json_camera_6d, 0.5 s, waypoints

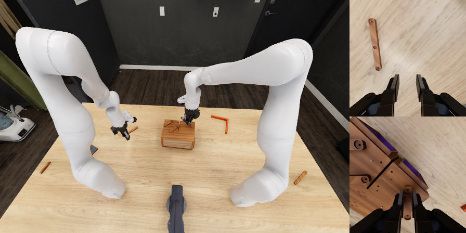R 90 29 822, -1 63 77, 80 -46 39, 13. L -308 122 842, 0 64 77, 64 59 -49, 30. Camera 1581, 0 -64 -77
{"right": {"position": [0.090, 0.029, 0.822], "rotation": [-0.606, -0.618, 0.501, 0.796, -0.465, 0.388], "gripper": 0.013}, "left": {"position": [-0.308, 0.122, 0.842], "rotation": [0.766, -0.493, 0.412, 0.643, 0.589, -0.490], "gripper": 0.030}}

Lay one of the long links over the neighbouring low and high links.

{"right": {"position": [0.090, 0.036, 0.830], "rotation": [-0.608, -0.616, 0.500, 0.794, -0.467, 0.390], "gripper": 0.000}, "left": {"position": [-0.353, 0.110, 0.907], "rotation": [0.766, -0.493, 0.412, 0.643, 0.589, -0.490], "gripper": 0.030}}
